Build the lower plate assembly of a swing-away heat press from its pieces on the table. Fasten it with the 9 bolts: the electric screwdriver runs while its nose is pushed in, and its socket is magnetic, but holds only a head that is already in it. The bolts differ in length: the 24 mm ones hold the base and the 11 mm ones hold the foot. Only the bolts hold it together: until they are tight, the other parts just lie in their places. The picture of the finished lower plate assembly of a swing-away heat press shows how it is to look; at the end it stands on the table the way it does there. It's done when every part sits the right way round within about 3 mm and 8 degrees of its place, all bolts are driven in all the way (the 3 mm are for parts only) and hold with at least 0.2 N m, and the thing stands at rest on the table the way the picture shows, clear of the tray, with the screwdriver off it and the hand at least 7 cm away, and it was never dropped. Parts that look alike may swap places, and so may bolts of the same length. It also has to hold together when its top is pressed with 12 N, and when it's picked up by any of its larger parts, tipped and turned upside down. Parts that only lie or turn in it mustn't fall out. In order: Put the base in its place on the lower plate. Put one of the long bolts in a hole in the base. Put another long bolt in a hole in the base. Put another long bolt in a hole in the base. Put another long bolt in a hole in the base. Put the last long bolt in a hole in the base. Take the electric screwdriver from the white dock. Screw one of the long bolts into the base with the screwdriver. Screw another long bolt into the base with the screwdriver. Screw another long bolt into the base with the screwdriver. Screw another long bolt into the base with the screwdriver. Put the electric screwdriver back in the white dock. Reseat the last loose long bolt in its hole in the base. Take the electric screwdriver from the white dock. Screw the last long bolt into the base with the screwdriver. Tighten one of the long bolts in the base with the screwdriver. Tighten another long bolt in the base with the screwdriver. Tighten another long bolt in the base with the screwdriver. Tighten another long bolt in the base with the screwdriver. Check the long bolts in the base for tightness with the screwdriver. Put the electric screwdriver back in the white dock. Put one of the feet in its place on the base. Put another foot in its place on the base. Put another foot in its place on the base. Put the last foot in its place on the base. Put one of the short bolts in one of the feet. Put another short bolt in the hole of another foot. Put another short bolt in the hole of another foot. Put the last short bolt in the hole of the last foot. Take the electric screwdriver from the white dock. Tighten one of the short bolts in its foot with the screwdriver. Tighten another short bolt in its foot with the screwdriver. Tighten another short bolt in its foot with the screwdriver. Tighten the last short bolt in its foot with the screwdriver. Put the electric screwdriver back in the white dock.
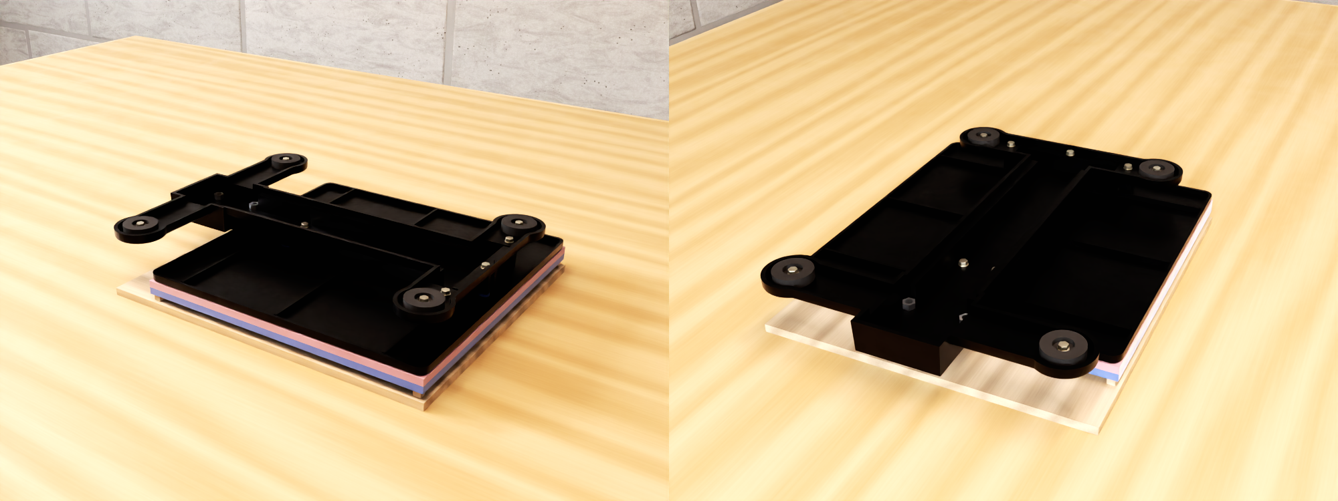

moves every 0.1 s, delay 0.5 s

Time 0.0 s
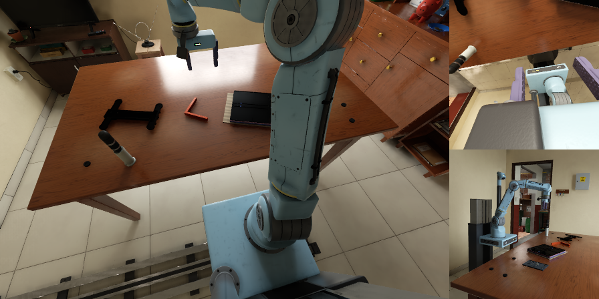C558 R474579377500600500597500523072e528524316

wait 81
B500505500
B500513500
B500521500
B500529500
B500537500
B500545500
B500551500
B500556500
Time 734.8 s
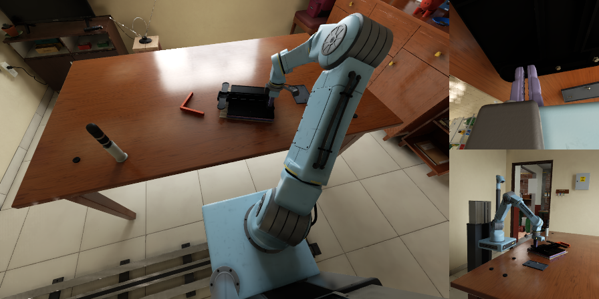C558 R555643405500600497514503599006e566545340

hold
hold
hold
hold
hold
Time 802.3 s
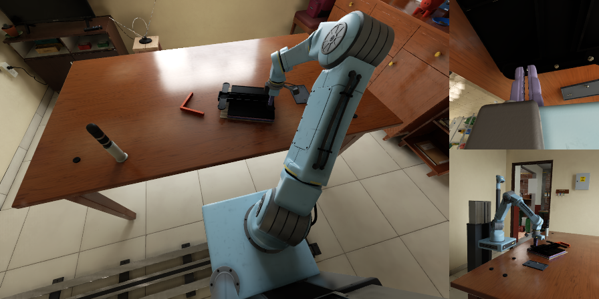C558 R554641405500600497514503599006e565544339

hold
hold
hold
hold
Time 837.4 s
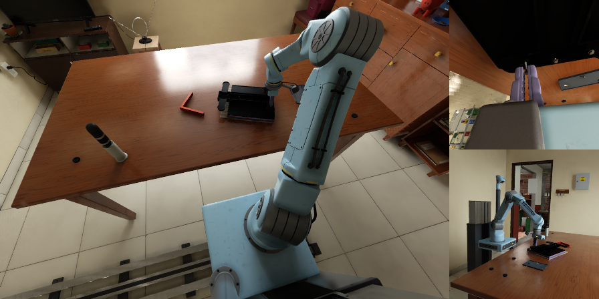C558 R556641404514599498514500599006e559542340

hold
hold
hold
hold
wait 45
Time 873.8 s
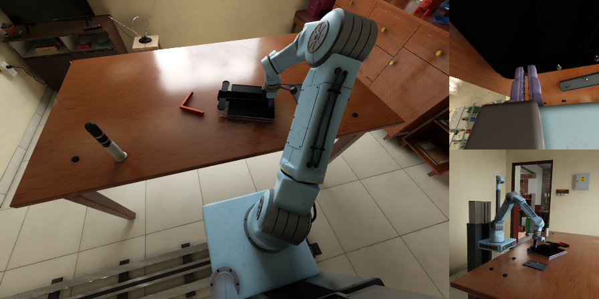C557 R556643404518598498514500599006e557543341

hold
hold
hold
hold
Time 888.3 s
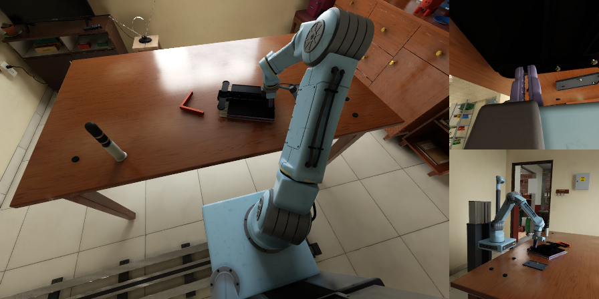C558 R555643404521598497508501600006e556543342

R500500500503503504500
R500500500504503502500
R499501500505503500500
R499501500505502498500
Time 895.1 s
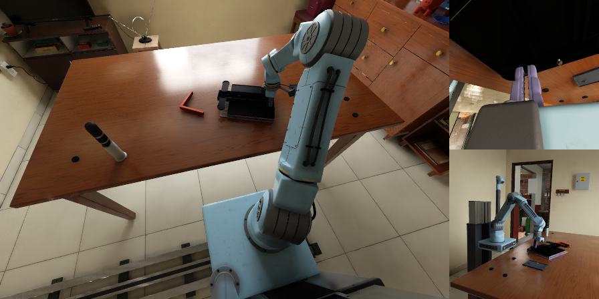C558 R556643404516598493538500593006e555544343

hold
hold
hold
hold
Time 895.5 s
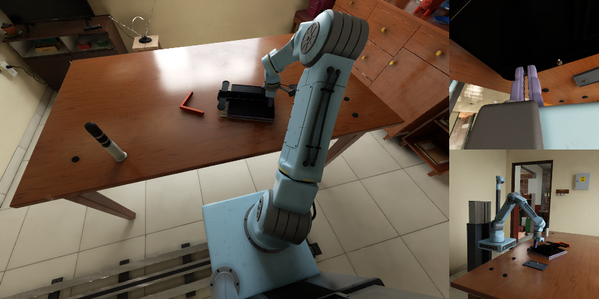C558 R556643404516598493538500593006e555544343

hold
hold
hold
hold
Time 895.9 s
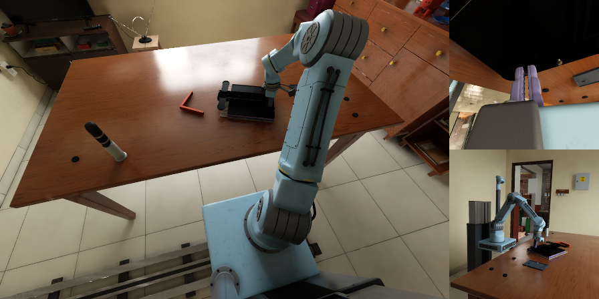C558 R556643404516598493538500593006e555544343

hold
hold
hold
hold
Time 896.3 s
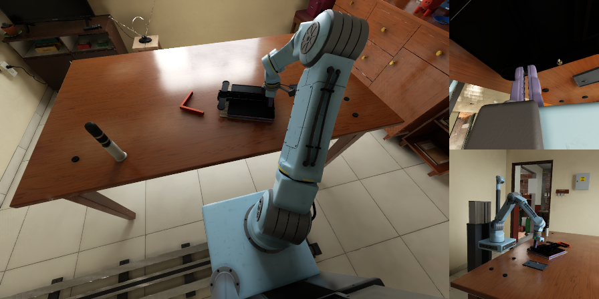C558 R556643404516598493538500593006e555544343

hold
hold
hold
hold
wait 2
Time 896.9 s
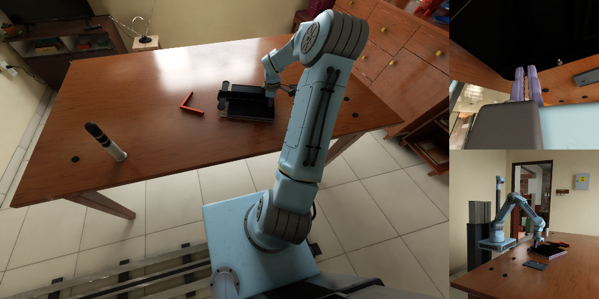C558 R556643404516598493538500593006e555544343

hold
hold
hold
hold
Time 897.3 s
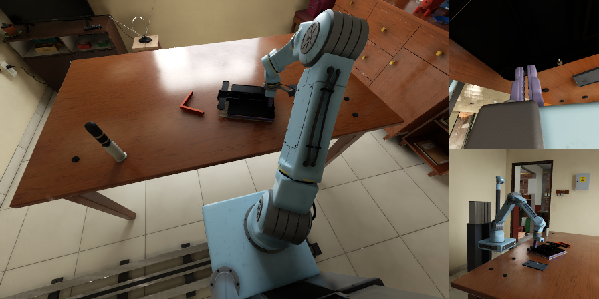C558 R556643404516598493538500593006e555544343

hold
hold
hold
hold
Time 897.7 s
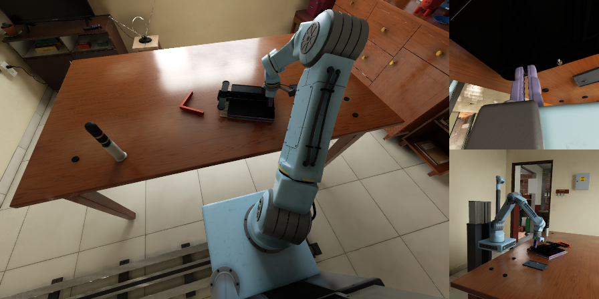C558 R556643404516598493538500593006e555544343

hold
hold
hold
hold
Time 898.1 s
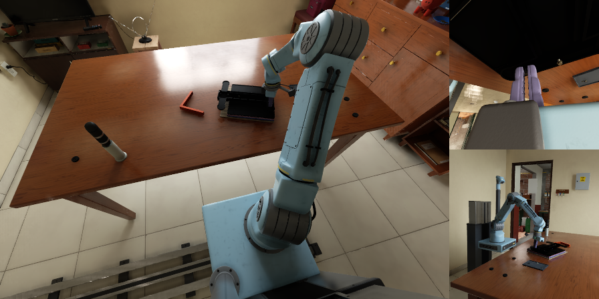C558 R556643404516598493538500593006e555544343

hold
hold
hold
hold
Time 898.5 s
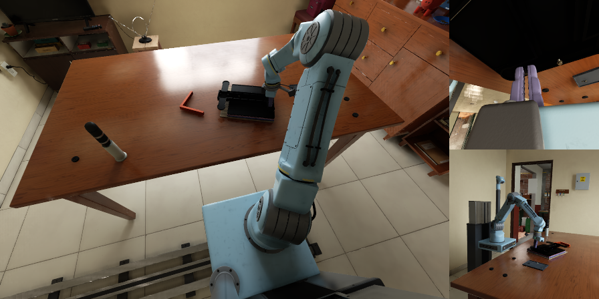C558 R556643404516598493538500593006e555544343

hold
hold
hold
hold
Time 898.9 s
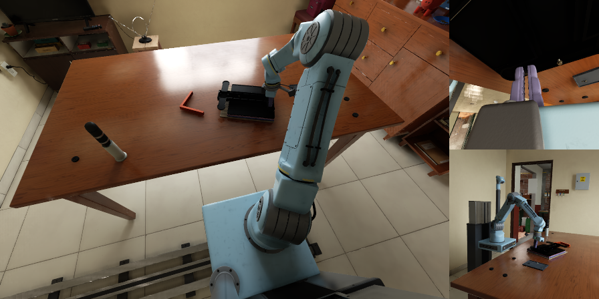C558 R556643404516598493538500593006e555544343

R500501500500500500514
hold
R500500500500500500505
hold
hold
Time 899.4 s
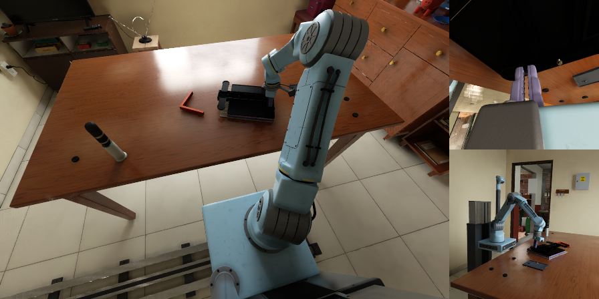C558 R556643404516598493538500593006e555544343

hold
hold
hold
hold
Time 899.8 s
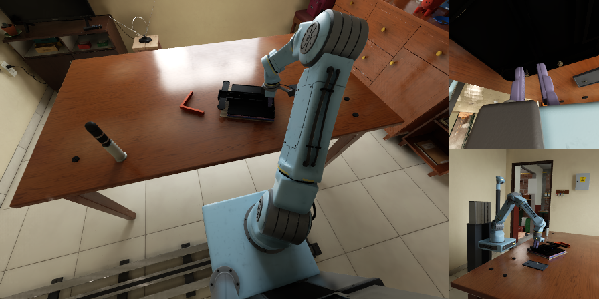C558 R555643404516598493538500593010e555544343

hold
hold
hold
hold
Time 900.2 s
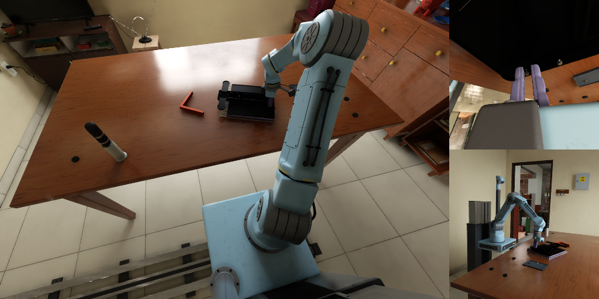C558 R556643404516598493538500593011e555544343

hold
hold
hold
hold
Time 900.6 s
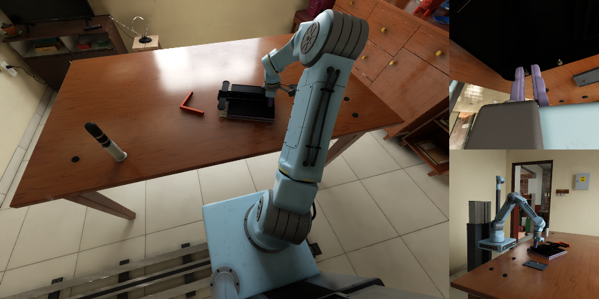C558 R556643404516598493538500593011e555544343

hold
hold
hold
hold
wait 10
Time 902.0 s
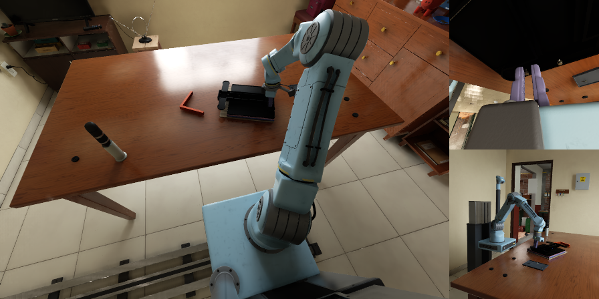C558 R556643404516598493538500593011e555544343

hold
hold
hold
hold
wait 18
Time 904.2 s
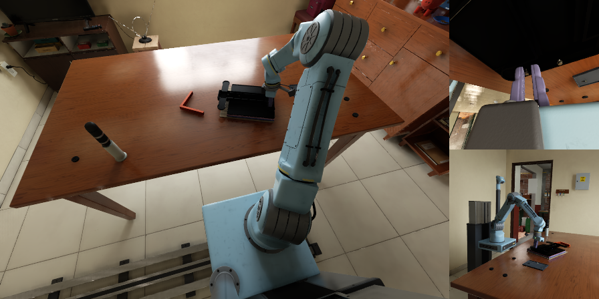C558 R556643404516598493538500593011e555544343

hold
hold
hold
hold
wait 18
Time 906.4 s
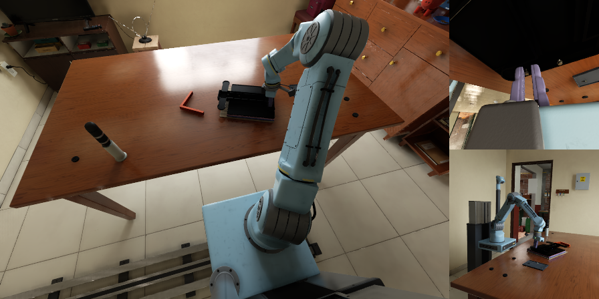C558 R556643404516598493538500593011e555544343

R500496499
R499491499
R495484497e500491493
R488478495
R476479490500501500500
R462486485500501501500
R454489482500501501500
R453488480500501501540
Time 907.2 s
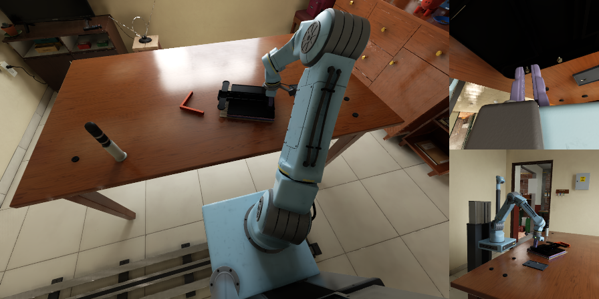C558 R555641404516598493538500593011e554542341

R453488480500501501540
R453488480501502502539
R451489480
R452490480500501501500
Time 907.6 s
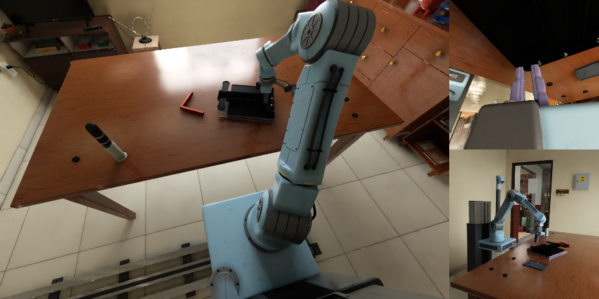C558 R540633398515599494539500592011e548536335

R452490480500501502500
R452488481501501502500
R451488481501502502500
R451489481e484498494
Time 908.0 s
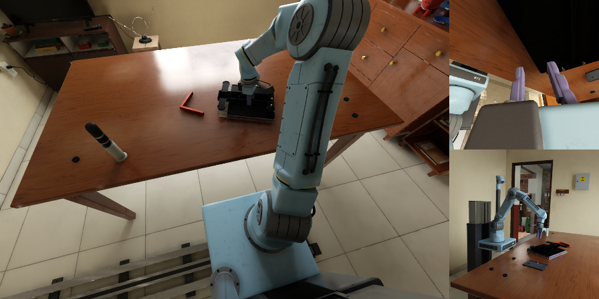C558 R520628389513599495541500591052e539531330

R452490481500501501500
R452490481500501501500
R451489480500501502500
R453489480501502502500
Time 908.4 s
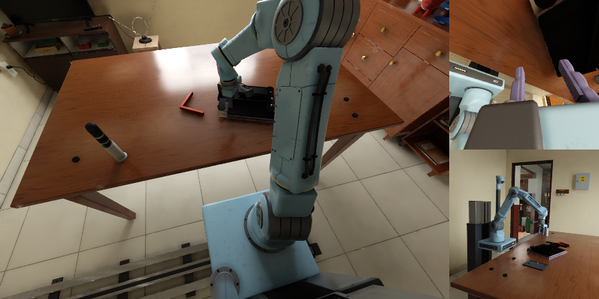C558 R498623381511599495543500590052e530528325

R453489480
R452489479500501501500
R452489480500501502500
R452489480501501502500
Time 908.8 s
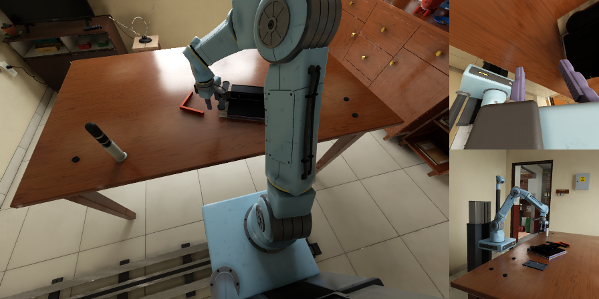C558 R478618373509600495544500590052e523528323

R452489480501501501500
R452489480500502501500
R452489481500502502500
R452489482501501502500
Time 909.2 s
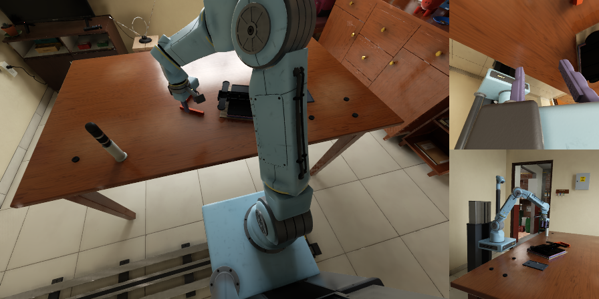C558 R460614365507600496546500589052e514529321

R452489481501501501500
R453489481501501501500
R452489481500501502500
R453489482500501502500
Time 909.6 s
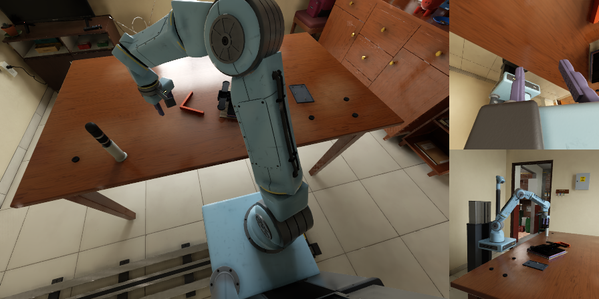C558 R439609356505600497548500588052e503532320

R453489481501502501500
R452489480501502501500
R454490481501501502500
R458492484501501502500
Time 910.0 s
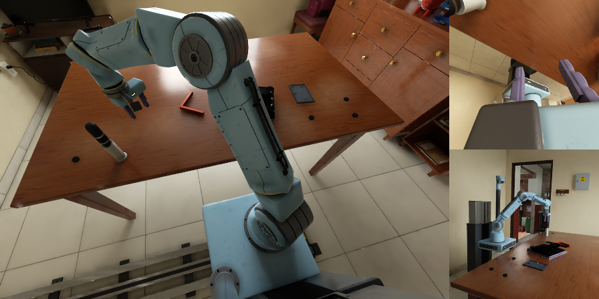C558 R416603347503600498550500587052e489538319

R470497488
R485505494
R496506499
R498504499
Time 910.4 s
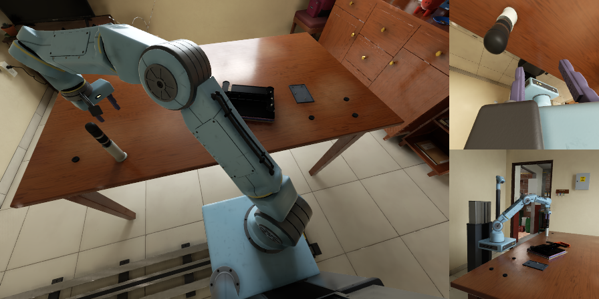C558 R398599340502600499552500586052e473548314

hold
hold
hold
hold
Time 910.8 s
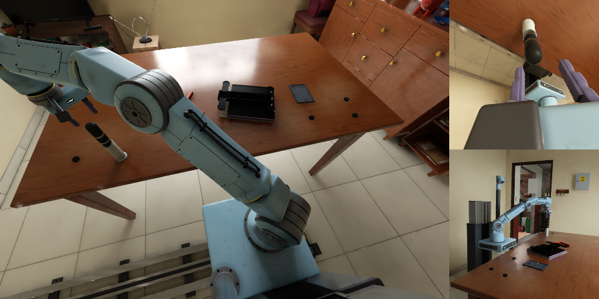C558 R387599336501600500552500585052e464555312

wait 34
R500502501
R500506501500500501500
R500512501500500502500
R501517501e507498509
R501520501500501501500
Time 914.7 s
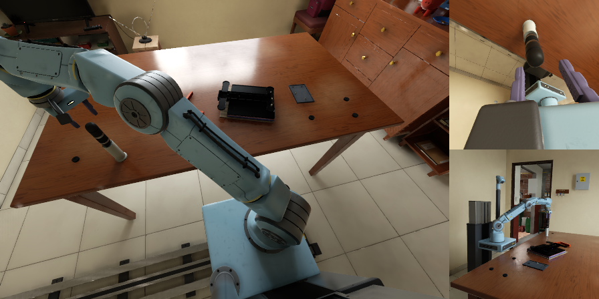C558 R387600336500600500552500585052e464555312

R500522501
R500522500500500501500
R500522500
R500521500
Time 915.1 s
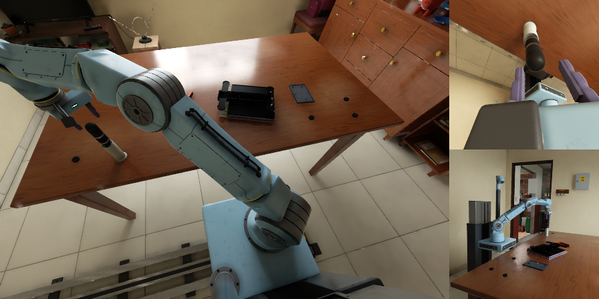C558 R387605336499600500552501585052e466555314

R500517500
R500511500
R500505500
R500502500
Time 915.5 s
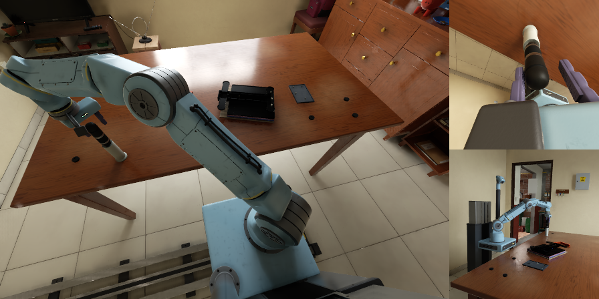C558 R387614336497600500553502585052e467556316

hold
hold
hold
hold
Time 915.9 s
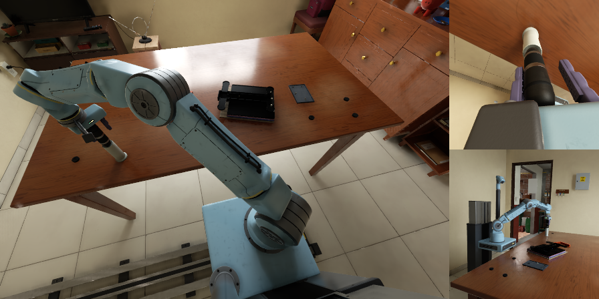C558 R387619336498600500553502585052e467557317

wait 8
R500501500500500500460
R500501500500500500460
R500501500500500500460
R500501500500500500464
hold
hold
hold
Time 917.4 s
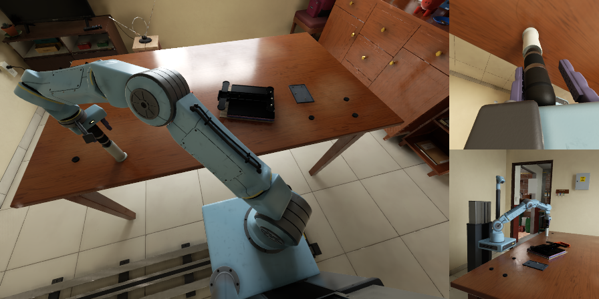C558 R387619336497600500553502585043e467557317

hold
hold
hold
hold
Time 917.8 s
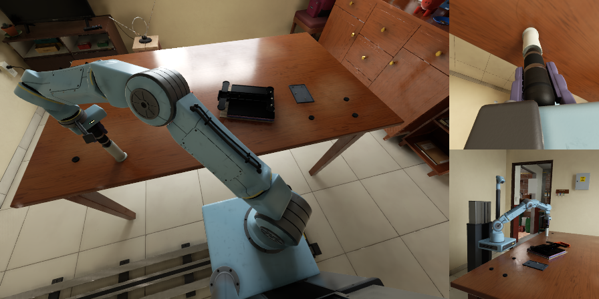C558 R387619336497600500553502585033e467556317

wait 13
R500496500
R500490500
R500479500
R500469500
R500465500
R501465499
R500465499
R500466499
R506468502500501500500
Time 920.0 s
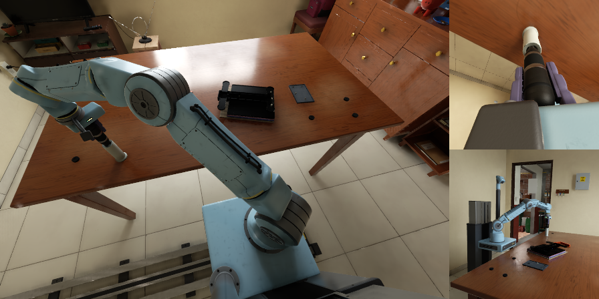C558 R387611336497600499553502585033e467555316

R516470505500503500500
R528480509500505500500
R536495510500507499500
R542504511500507499500
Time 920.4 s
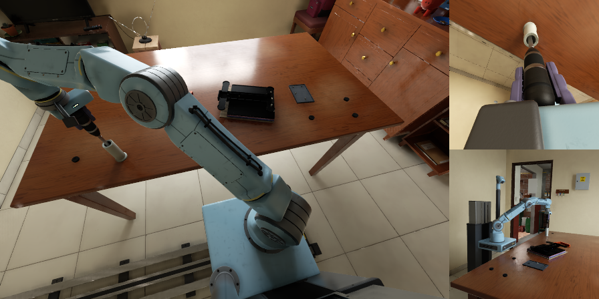C558 R387597336497600500553502585033e466554312

R546505512500508500500e545470505
R549505513501509500500
R551506513500509499500
R549506512500509499500
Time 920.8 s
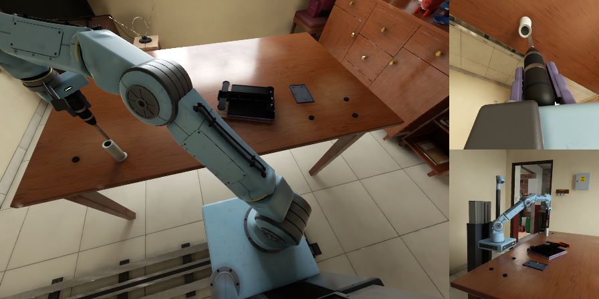C558 R396589338497600500557502582033e476544313

R550506514500509499500
R551505514500509499500
R549505513500509499500
R549505513500509499500
